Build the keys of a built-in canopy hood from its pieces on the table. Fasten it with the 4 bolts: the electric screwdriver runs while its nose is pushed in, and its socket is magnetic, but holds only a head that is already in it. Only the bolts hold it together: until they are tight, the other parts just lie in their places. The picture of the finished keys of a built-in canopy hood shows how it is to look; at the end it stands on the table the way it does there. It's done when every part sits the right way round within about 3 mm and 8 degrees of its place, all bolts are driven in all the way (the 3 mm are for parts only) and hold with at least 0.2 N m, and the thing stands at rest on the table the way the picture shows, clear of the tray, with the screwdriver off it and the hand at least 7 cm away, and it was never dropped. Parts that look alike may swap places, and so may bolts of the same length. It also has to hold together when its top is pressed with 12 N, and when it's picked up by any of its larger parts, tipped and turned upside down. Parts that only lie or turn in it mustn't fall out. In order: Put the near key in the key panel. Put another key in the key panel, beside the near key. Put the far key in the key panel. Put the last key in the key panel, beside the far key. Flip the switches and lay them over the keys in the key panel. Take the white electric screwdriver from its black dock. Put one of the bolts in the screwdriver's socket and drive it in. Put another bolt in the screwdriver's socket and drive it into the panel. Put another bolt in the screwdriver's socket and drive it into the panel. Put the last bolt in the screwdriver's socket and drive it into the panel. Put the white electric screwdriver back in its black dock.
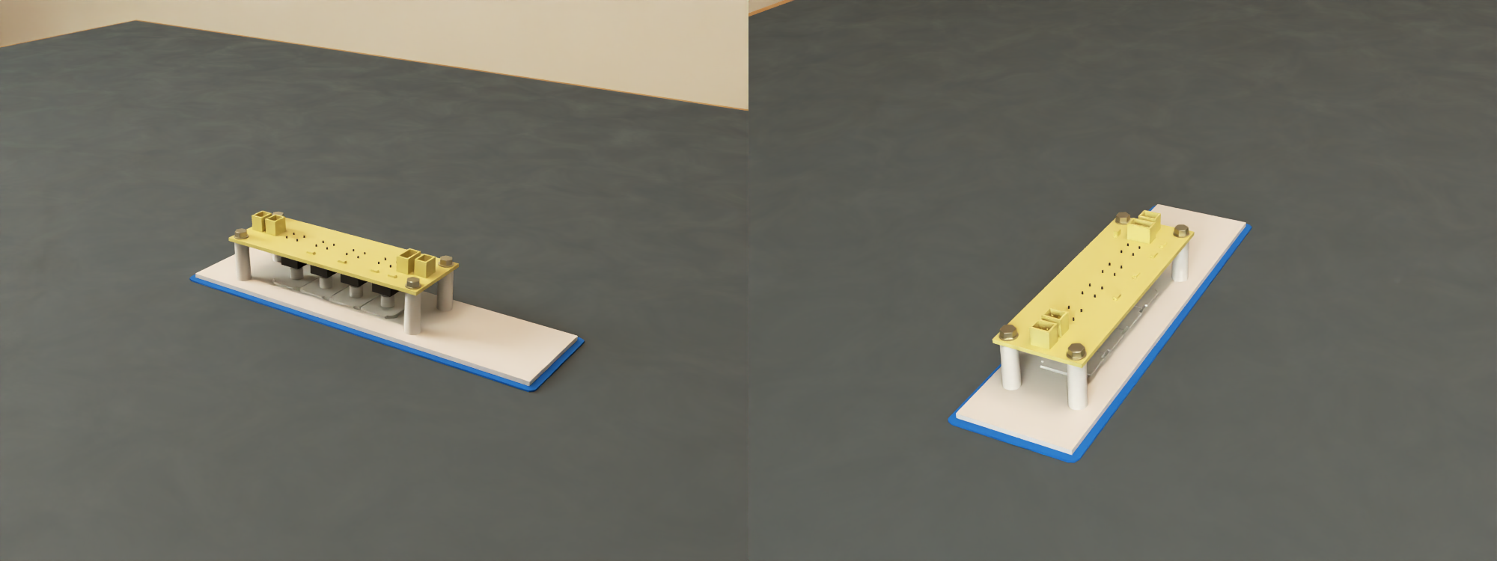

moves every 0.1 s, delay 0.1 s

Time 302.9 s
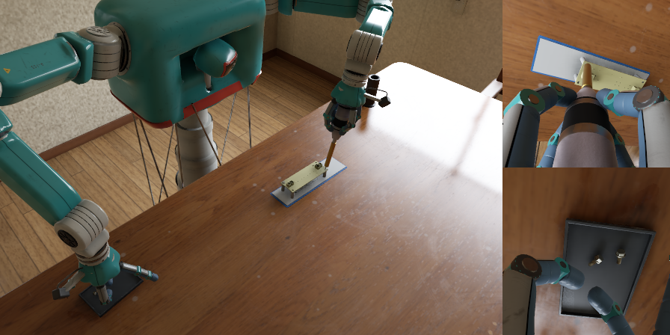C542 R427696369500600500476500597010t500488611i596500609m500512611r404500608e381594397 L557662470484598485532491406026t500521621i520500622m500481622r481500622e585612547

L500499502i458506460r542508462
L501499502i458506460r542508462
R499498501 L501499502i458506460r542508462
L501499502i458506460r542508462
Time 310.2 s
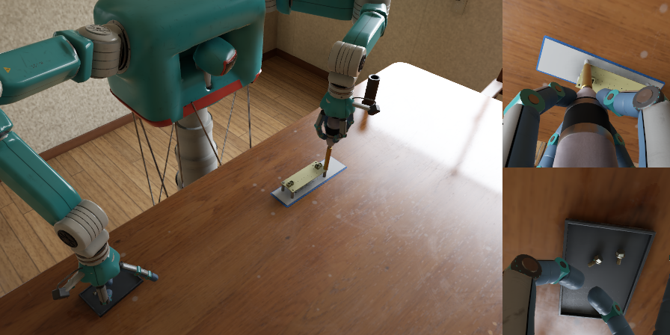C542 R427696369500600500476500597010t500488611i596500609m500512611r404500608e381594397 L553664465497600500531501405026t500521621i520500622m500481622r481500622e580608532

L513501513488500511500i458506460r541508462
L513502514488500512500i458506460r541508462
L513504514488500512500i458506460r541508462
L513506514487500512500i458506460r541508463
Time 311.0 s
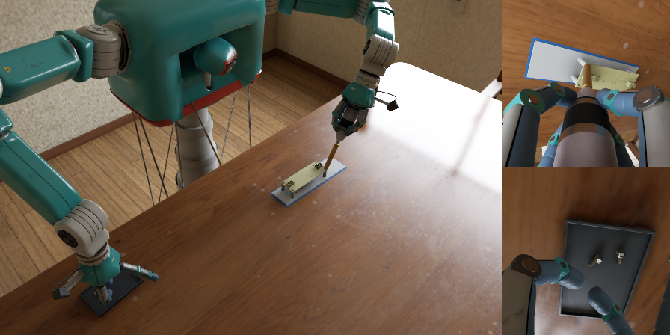C542 R427696369500600500476500597010t500488611i596500609m500512611r404500608e381594397 L562668475466588468535480408026t500521621i520500622m500481622r481500622e587619563

L505499507494500505500i458506460r541508463
L504495505496500503500i458506460r541508463
L505490505i458506460r541508463
L505487506i458506460r541508463
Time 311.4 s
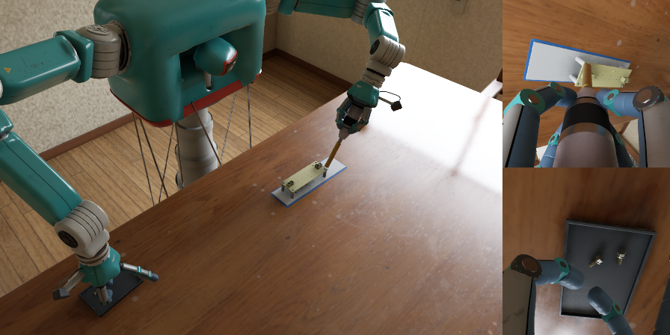C542 R427696369500600500476500597010t500488611i596500609m500512611r404500608e381594397 L565668478460583461536475410026t500521621i520500622m500481622r481500622e587622571

L505486506i458506460r541508463
L504487505i458506460r541508463
L502490503i458506460r541508463
Li458506460r541508463
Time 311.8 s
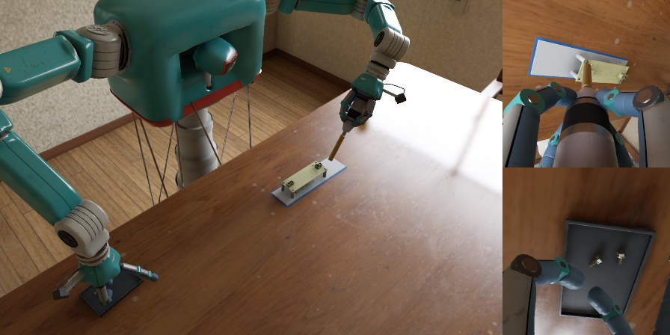C542 R427696369500600500476500597010t500488611i596500609m500512611r404500608e381594397 L567663480460583461536475410026t500521621i520500622m500481622r481500622e587620573

Li458506460r541508463
Li458506460r541508463
Li458506460r541508463
Li458506460r541508463
Li458506460r541508463
Li458506460r541508463
Li458506460r541508463
Li458506460r541508463
Li458506460r541508463
Li458506460r541508463
Li458506460r541508463
Li458506460r541508463
Li458506460r541508463
Li458506460r541508463
Li458506460r541508463
Li458506460r541508463
Li458506460r541508463
Li458506460r541508463
Li458506460r541508463
Li458506460r541508463
Li458506460r541508463
Li458506460r541508463
Li458506460r541508463
Li458506460r541508463
Li458506460r541508463
Li458506460r541508463
Li458506460r541508463
Li458506460r541508463
Li458506460r541508463
Li458506460r541508463
Li458506460r541508463
Li458506460r541508463
Li458506460r541508463
Li458506460r541508463
Li458506460r541508463
Li458506460r541508463
Li458506460r541508463
Li458506460r541508463
Li458506460r541508463
Li458506460r541508463
Li458506460r541508463
Li458506460r541508463
Li458506460r541508463
Li458506460r541508463
Li458506460r541508463
Li458506460r541508463
Li458506460r541508463
Li458506460r541508463
Li458506460r541508463
Li458506460r541508463
Li458506460r541508463
Li458506460r541508463
Li458506460r541508463
R499499500 Li458506460r541508463
R498500500 Li458506460r541508463
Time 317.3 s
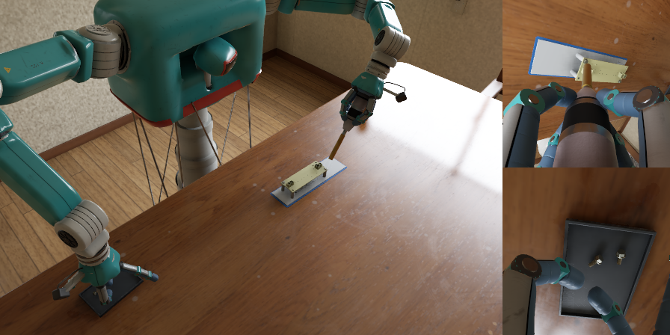C542 R427696369500600500476500597010t500488611i596500609m500512611r404500608e381594397 L567663480460583461536475410026t500521621i520500622m500481622r481500622e587619573

R497502500500499500500 Li458506460r541508463
R496505499500498500500 Li458506460r541508463
R495507499500498500500 Li458506460r541508463
R495508499500498500500 Li458506460r541508463
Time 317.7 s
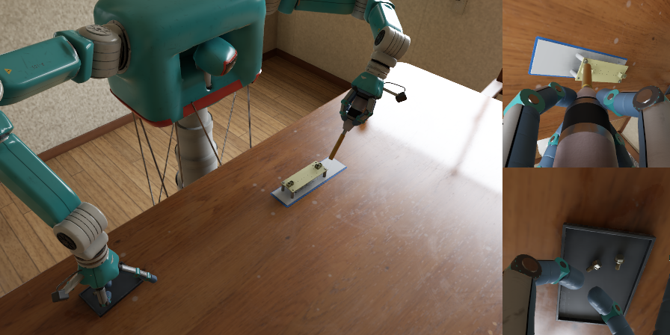C542 R426698368500600501475500597010t500488611i596500609m500512611r404500608e382594397 L567663480460583461536475410026t500521621i520500622m500481622r481500622e587619573

R495507499 Li458506460r541508463
R497505500 Li458506460r541508463
R498503500 Li458506460r541508463
R499502500 Li458506460r541508463
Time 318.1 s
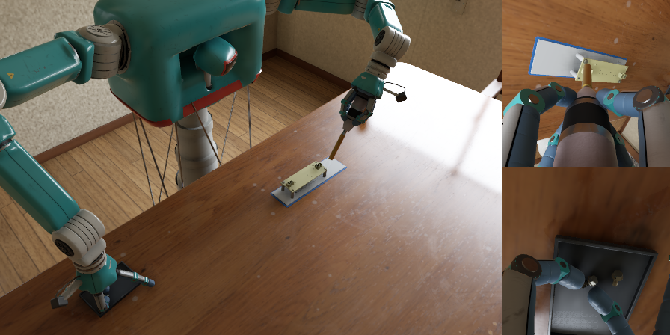C542 R425702368500600501473499596010t500488611i596500609m500512611r404500608e382596396 L567663480460583461536475410026t500521621i520500622m500481622r481500622e587619573

Li458506460r541508463
Li458506460r541508463
Rt500504500m500496500 Li458506460r541508463
Li458506460r541508463
Rt500504501m500496501 Li458506460r541508463
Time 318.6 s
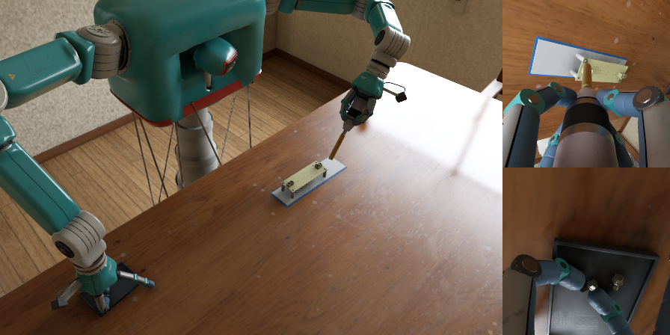C542 R424702368500600501473500596006t500491611i596500609m500510611r404500608e383596396 L567663480460583461536475410026t500521621i520500622m500481622r481500622e587619573

Rt500504501m500496501 Li458506460r541508463
Rt500504501m500496501 Li458506460r541508463
Rt500500499m500499499 Li458506460r541508463
Rt500502497i498500501m500496496r501500501 Li458506460r541508463
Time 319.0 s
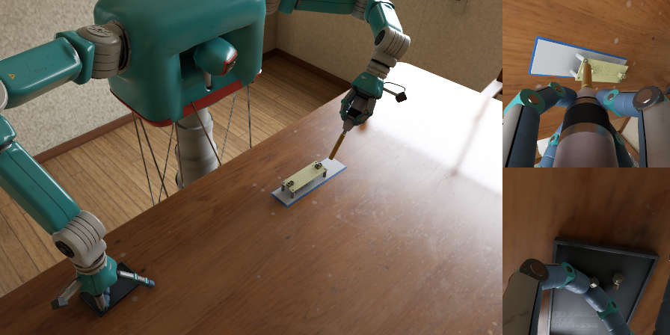C542 R425702368500600500473500596000t500494611i596500609m500507612r404500608e383596396 L567663480460583461536475410026t500521621i520500622m500481622r481500622e587619573

Ri495500504m500495495r503500503 Li458506460m501537468r541508463
Rt500503498i495500504m500495497r505500504 Li458506460m501537468r541508463
Ri495500504r505500504 Li458506460m501537468r541508463
Ri495500504r505500504 Li458506460m501537468r541508463
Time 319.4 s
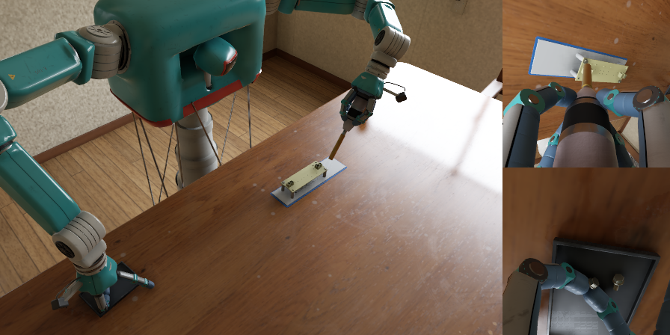C542 R425703368500600501473499596000t500494610i592500612m500506610r406500610e383596396 L567663480460583461536475410026t500521621i520500622m500481622r481500622e587619573

R499497500i495500504r505500504 Li458506460m501537468r541508463
R499495500i494500504r506500504 Li458506460m501537468r541508463
R500493501r506500504 Li458506460m501537468r541508463
R500491501i496500503r506500504 Li458506460m501537468r541508463
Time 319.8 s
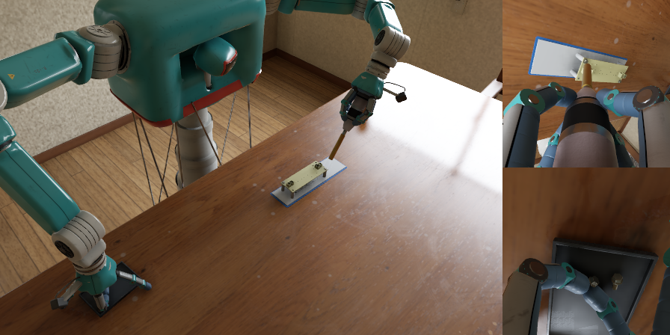C542 R424702368500600501473499596000t500494610i587500616m500506610r412500615e382596396 L567663480460583461536475410026t500521621i520500622m500481622r481500622e587619573

R499489501i496500502r506500503 Li458506460m501537468r541508463
R499488501r505500503 Li458506460m501537468r541508463
Ri499500500 Li458506460m501537468r541508463
Ri498500501 Li458506460m501537468r541508463
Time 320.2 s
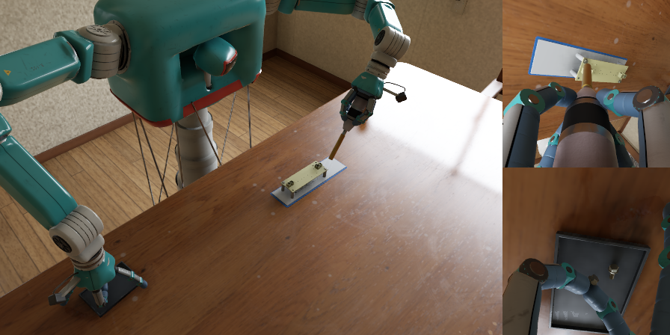C542 R424698368500600501473499596000t500494610i582500619m500506611r419500619e381595397 L567663480460583461536475410026t500521621i520500622m500481622r481500622e587619573

Ri498500501 Li458506460m501537468r541508463
Li458506460m501537468r541508463
Ri498500501 Li458506460m501537468r541508463
Li458506460m501537468r541508463
Li458506460m501537468r541508463
Li458506460m501537468r541508463
Li458506460m501537468r541508463
Li458506460m501537468r541508463
Li458506460m501537468r541508463
Li458506460m501537468r541508463
Li458506460m501537468r541508463
Li458506460m501537468r541508463
R500494500 L499495500i458506460m501537468r541508463
R500488501 L497492498i458506460m501537468r541508463
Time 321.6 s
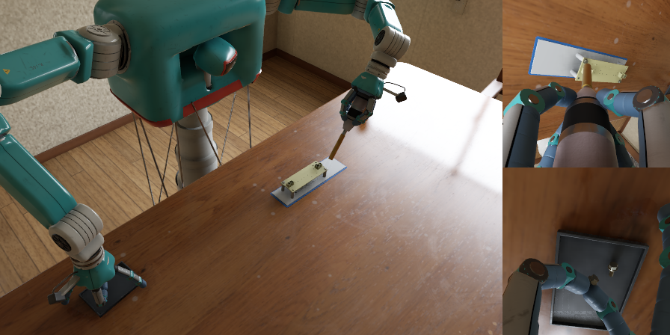C542 R424698368500600501473499596000t500494610i579500620m500506611r421500620e380595397 L567663480460583461536475410026t500521621i520500622m500481622r481500622e587619573

R502482502500502499500 L494488496499500501500i458506460m501537468r541508463
R506478504502506498500 L491484493i458506460m501537468r541508463
R512477507504512497500 L488480491499500501500i458506460m501537468r541508463
R517478510506518496500 L486476488498500501500i458506460m501537468r541508463
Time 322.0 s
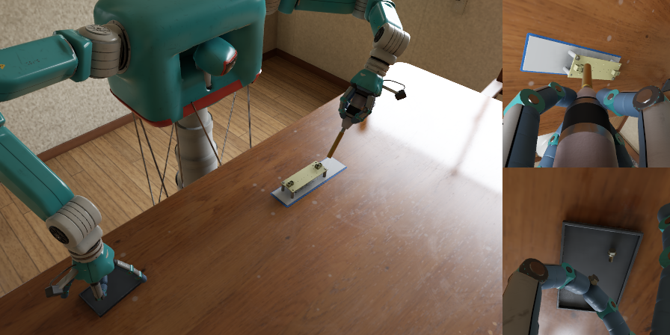C542 R426692368502600502477499597000t500494610i579500620m500506611r421500620e378592399 L565659478459582460536474410026t500521621i520500622m500481622r481500622e587618572

R521481512508524495500 L486474487498500502500i458506460m501537468r541508463
R523486514510527495500 L486474487498500502500i458506460m501537468r541508463
R525489514512528495500 L484477486498500501500i458506460m501537468r541508464
R526490513513529496500 L482481485498500501500i458506460m501537468r541508464
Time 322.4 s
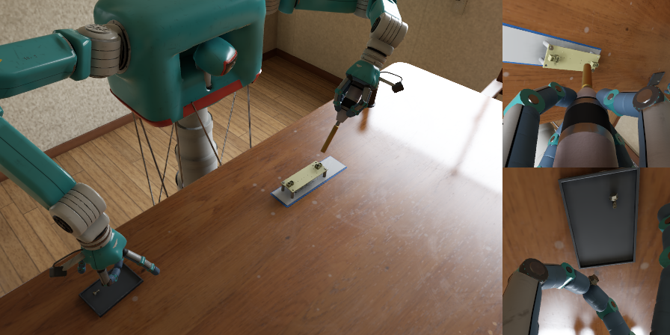C542 R436684375511599513514486598000t500494610i579500620m500506611r421500620e378591399 L558648471457580458537473411026t500521621i520500622m500481622r481500622e587615565

R526491514513529497500 L480485484498500502500i458506460m501537468r541508463
R526491515514528497500 L479489482498500502500i458506460m501537468r541508463
R526490515515528498500 L478492481498500501500i458506460m501537468r541508464
R525490515516527499500 L478493481498500501500i458506460m501537468r541508464
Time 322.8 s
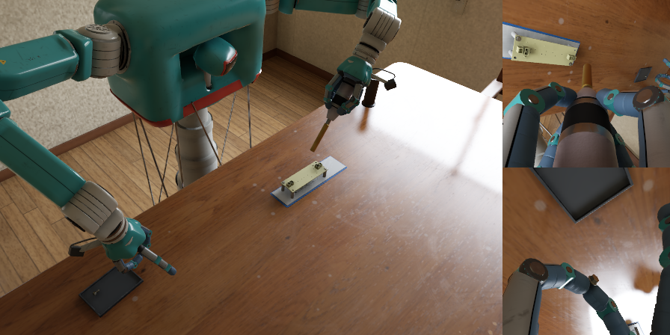C542 R446681380522595524548468582000t500494610i579500620m500506611r421500620e381591398 L551644464455578456538471412026t500521621i520500622m500481622r481500622e587614558

R525490515517527500500 L478493481497499502500i458506460m501537468r541508464
R525490515518526501500e512499496 L478494481i458506460m501537468r541508464
R525490514518525502500 L477494480498500501500i458506460m501537468r541508464e495497478
R525490514519525503500 L477494480498500501500i458506460m501537468r541508464
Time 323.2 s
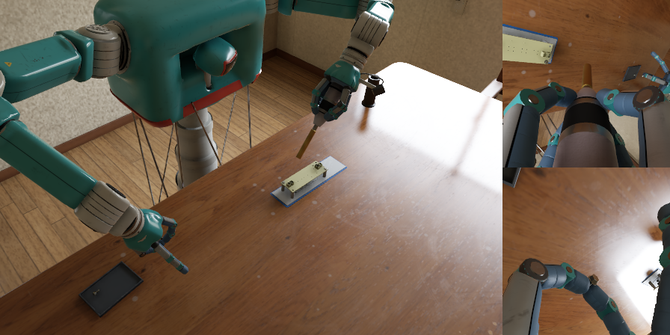C542 R458677387533587536575453546000t500494610i579500620m500506611r421500620e385591396 L542642456454575453539469413026t500521621i520500622m500481622r481500622e585615549

R524490515520524503500 L479493482498500501500i458506460m501537468r541508464
R524490515520524504500 L480495484499500501500i458506460m501537468r541508464
R525490514521523505500 L483494486498500501500i458506460m501537468r541508464
R525490515522522505500 L486495488i458506460m501537468r541508464
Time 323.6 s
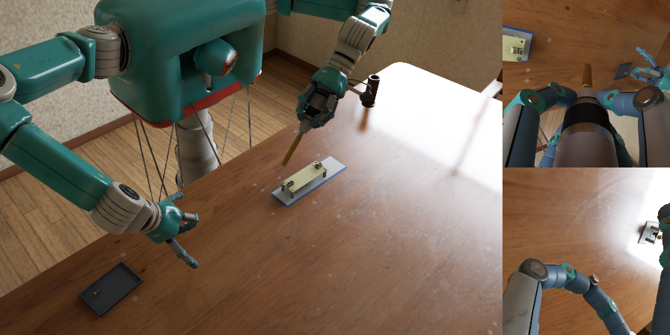C542 R469673393543578545587451502000t500494610i579500620m500506611r421500620e390592394 L533641447453574452539468414026t500521621i520500622m500481622r481500622e583614540

R525490515523521506500 L488495490i458506460m501537468r541508464
R526490515523520506500 L489495491i458506460m501537468r541508464
R527490515524519507500 L490495492i458506460m501537468r541508464
R528490516524518507500 L491496493i458506460m501537468r541508464
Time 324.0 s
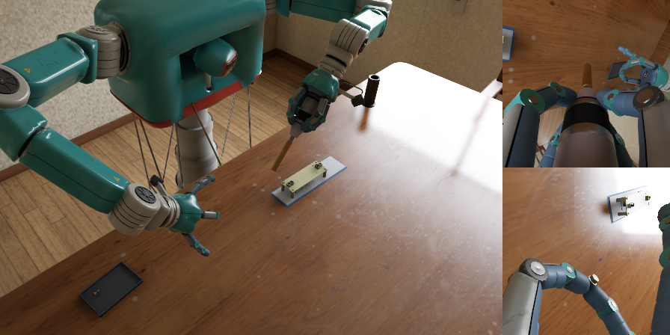C542 R480669400552565555585466459000t500494610i579500620m500506611r421500620e396594392 L527640442452573451539467414026t500521621i520500622m500481622r481500622e580613534

R531489519522515507500 L492495493i458506460m501537468r541508464
R533489520518512506500 L492496494i458506460m501537468r541508464
R534491521513508504500 L494496496i458506460m501537468r541508464
R531494521508505502500 L495497497i458506460m501537468r541508464
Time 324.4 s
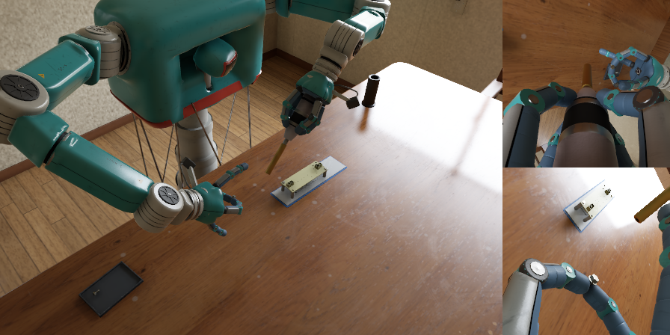C542 R494665408559553561575493434000t500494610i579500620m500506611r421500620e404596391 L524639438452573451539467414026t500521621i520500622m500481622r481500622e578612530

R525497517504503501500 L495497497i458506460m501537468r541508464
R518500514 L496497497i458506460m501537468r541508464
R511501509 L497497498i458506460m501537468r541508464
R504501506 Li458506460m501537468r541508464
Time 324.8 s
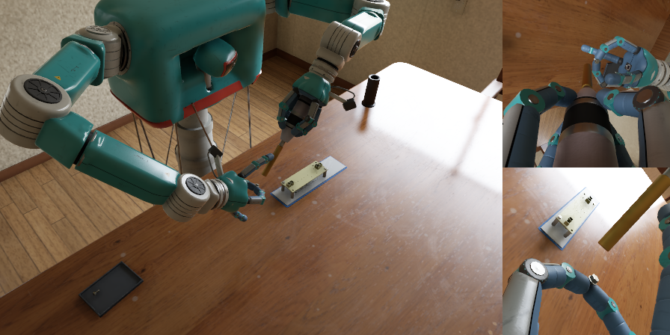C542 R505664415561550562571500430000t500494610i579500620m500506611r421500620e413597390 L522639436452573451539467414026t500521621i520500622m500481622r481500622e577612528

R501500503 Li458506460m501537468r541508464
Li458506460m501537468r541508464
L499498501i458506460m501537468r541508464
Li458506460m501537468r541508464
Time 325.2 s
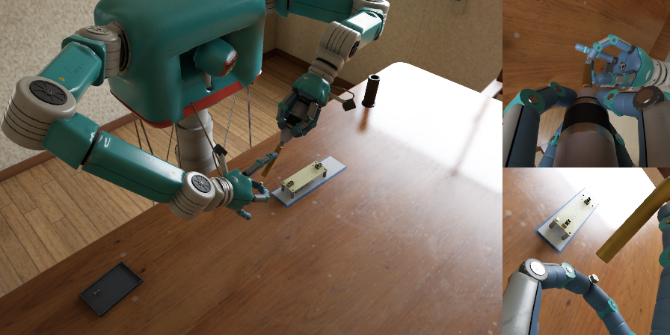C542 R507665417561550562571500430000t500494610i579500620m500506611r421500620e414598390 L522639436452573450539467414026t500521621i520500622m500481622r481500622e577612527

Li458506460m501537468r541508464
Rm500495496 Li458506460m501537468r541508464
Li458506460m501537468r541508464
Li458506460m501537468r541508464
Li458506460m501537468r541508464
Li458506460m501537468r541508464
Li458506460m501537468r541508464
Li458506460m501537468r541508464
Li458506460m501537468r541508464
Li458506460m501537468r541508464
Li458506460m501537468r541508464
Li458506460m501537468r541508464
Li458506460m501537468r541508464
Li458506460m501537468r541508464
Li458506460m501537468r541508464
Li458506460m501537468r541508464
R499497502 Li458506460m501537468r541508464
R500496504 Li458506460m501537468r541508464
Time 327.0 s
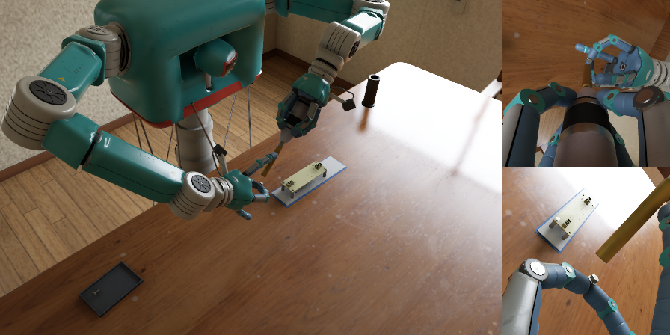C542 R506665417561550562571500430000t500494610i579500620m500506611r421500620e414598390 L522639436452573451539467414026t500521621i520500622m500481622r481500622e577612527

R500496506 Li458506460m501537468r541508464
R500496506 Li458506460m501537468r541508464
R500495505 Li458506460m501537468r541508464
R500495504 Li458506460m501537468r541508464
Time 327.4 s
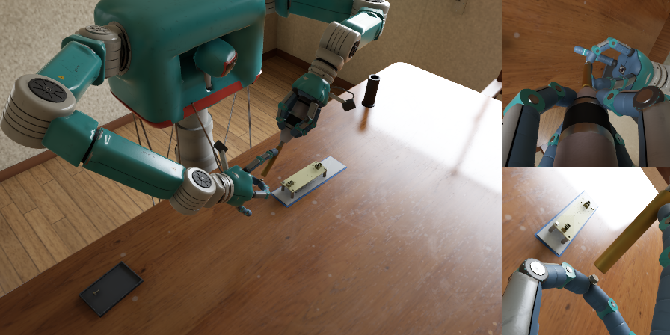C542 R507664419561550562571500430000t500494610i579500620m500506611r421500620e414597390 L522639436452573451539467414026t500521621i520500622m500481622r481500622e577612527

R500496503 Li458506460m501537468r541508464
R500496503 Li458506460m501537468r541508464
R500496502 Li458506460m501537468r541508464
R500496502 Li458506460m501537468r541508464
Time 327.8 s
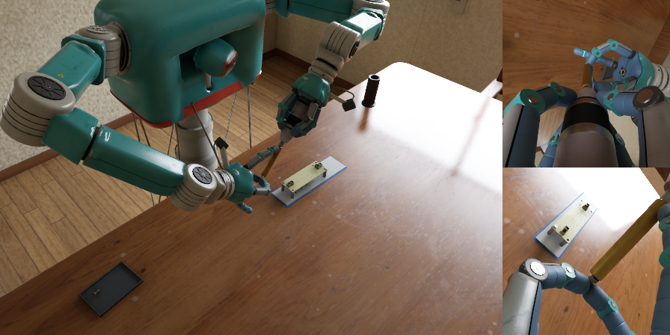C542 R507663420561550562571500430000t500494610i579500620m500506611r421500620e414596390 L522639436452573451539467414026t500521621i520500622m500481622r481500622e577612527

Re504496501 Li458506460m501537468r541508464
R501497502 Li458506460m501537468r541508464
R501497503 Li458506460m501537468r541508464
R501498502e505496501 L499498500499502498500i458506460m501537468r541508464
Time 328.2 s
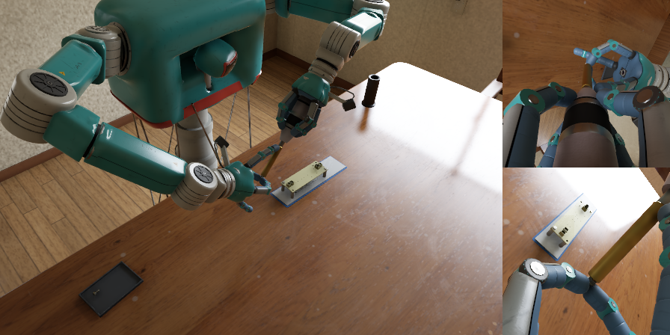C542 R507662420561550562571500430000t500494611i579500620m500506611r421500620e415594390 L522639436452572450539467414026t500521621i520500622m500481622r481500622e577612527

R500498502 L499498500496507495500i458506460m501537468r541508464
R501498502 L499498500492511492500i458506460m501537468r541508464
L499499501491513491500i458506460m501537468r541508464
L498499501490514490500i458506460m501537468r541508464
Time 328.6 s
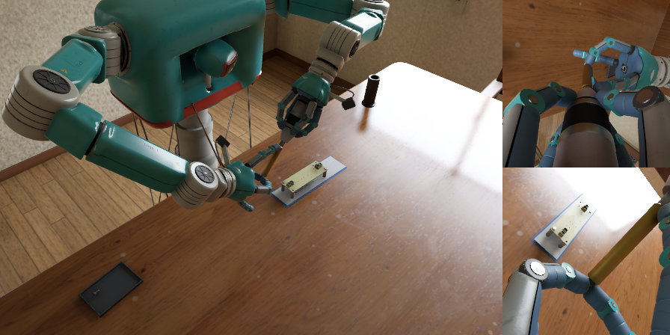C542 R508662420561550562571500430000t500494611i579500620m500506611r421500620e416593391 L522638436453573451526458413026t500521621i520500622m500481622r481500622e577612527

L498498500490514490500i458506460m501537468r541508464
L499498500491514490500i458506460m501537468r541508464
L499499501491514491500i458506460m501537468r541508464
R499498501 L499499501490514491500i458506460m501537468r541508464
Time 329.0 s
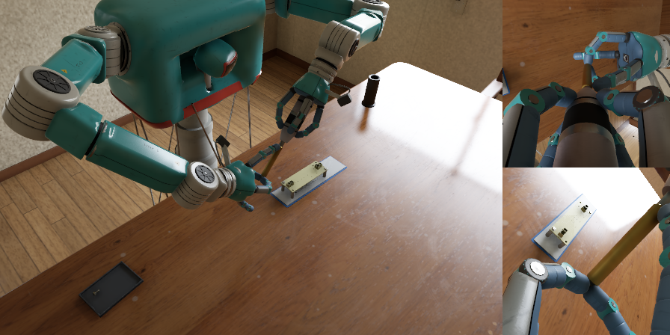C542 R508662420561550562571500430000t500494611i579500620m500506611r421500620e416593391 L522639436453573451498443418026t500521621i520500622m500481622r481500622e577613527

R499498501 L499498501490513490500i458506460m501537468r541508464
L499497501491513490500i458506460m501537468r541508464
L499498501491514491500i458506460m501537468r541508464
L500498500491514491500i458506460m501537468r541508464
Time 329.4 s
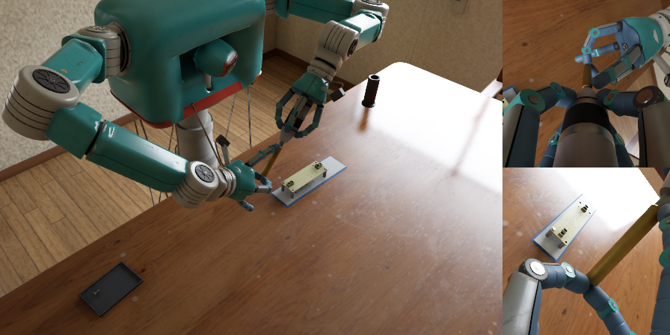C542 R508662420561550562571500430000t500494611i579500620m500506611r421500620e416593391 L522639436454574450476436427026t500521621i520500622m500481622r481500622e577614527

L500498501490513491500i458506460m501537468r541508464
L499497501490513490500i458506460m501537468r541508464
L499497501490514490500i458506460m501537468r541508464
L499497500491514491500i458506460m501537468r541508464
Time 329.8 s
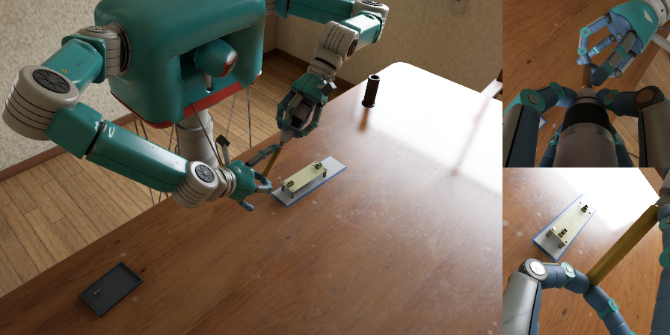C542 R508662420561550562571500430000t500494611i579500620m500506610r421500620e416593391 L522639436454574450453432444026t500521621i520500622m500481622r481500622e577614527

Rm500495497 L500498500491513491500i458506460m501537468r541508464
L499498501490513491500i458506460m501537468r541508464
L499498501490514491500i458506460m501537468r541508464
L499498501492512492500i458506460m501537468r541508464
